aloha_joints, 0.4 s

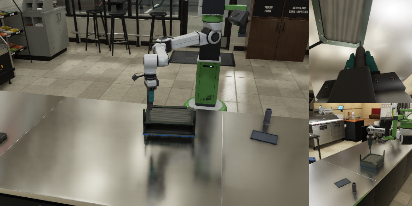R joints 58 86 -86 73 84 -92 -102, 902 -312 235, 1 0 -100, 90 44 0, 32. Torso joints 435. Base. Camera 2366 3 965, -87 -17 -45, -19 98 -1
[1.014, 1.493, -1.506, 1.271, 1.473, -1.607, -1.776, 0.34, 0.435, 0.000, 0.000, 0.000]

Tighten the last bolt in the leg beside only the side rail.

[1.014, 1.486, -1.512, 1.272, 1.465, -1.600, -1.775, 0.23, 0.435, 0.000, 0.000, 0.000]
